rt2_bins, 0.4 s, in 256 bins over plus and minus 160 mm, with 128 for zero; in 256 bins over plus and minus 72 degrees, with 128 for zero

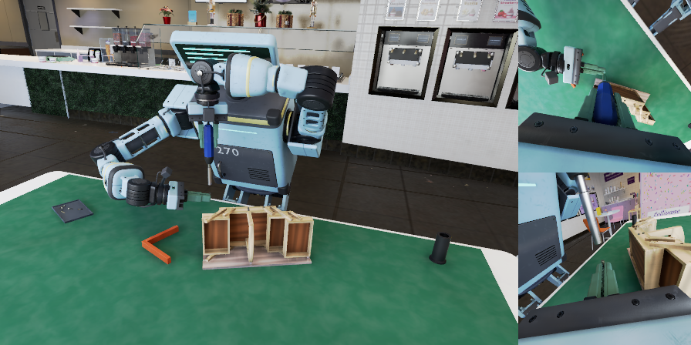R 389 -9 893, -50 85 -16, 86 50 0, 2. L 384 1 1075, 0 0 -100, -50 87 0, 28. Base. Camera 1278 437 1386, -89 -27 -38, -31 95 3

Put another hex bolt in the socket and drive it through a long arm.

0 128 128 128 128 128 128 255 127 127 108 128 128 128 254 128 128 128
